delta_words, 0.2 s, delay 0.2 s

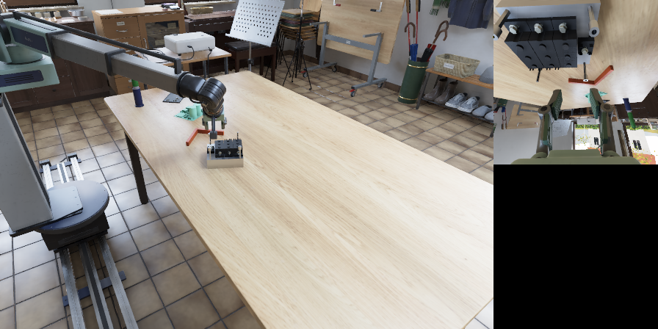R -116 528 1069, -5 78 62, -100 1 -10, 48. Base. Camera 1428, 0 55 84, 100 -1 0

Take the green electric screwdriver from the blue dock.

R away 1 tipaway 0 B500616499
